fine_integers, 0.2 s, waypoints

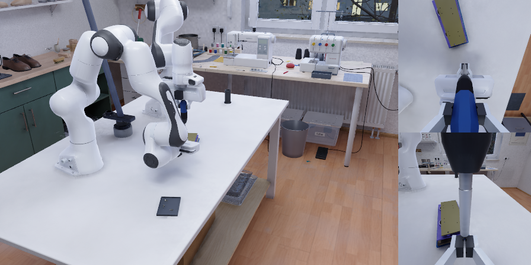R 440 -127 860, 0 99 -12, 100 0 0, 2. L 442 -118 1026, -1 0 -100, 100 1 -1, 28. Camera 1158 -1452 1587, -40 82 -42, 90 42 -2
44001,-12651,86011,-13025,-12982,-11464,238,44216,-11783,102553,-22088,-22207,145,2808

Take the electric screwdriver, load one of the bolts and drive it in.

43996,-12638,86159,-12995,-12973,-11478,347,44210,-11790,101953,-22092,-22208,93,0
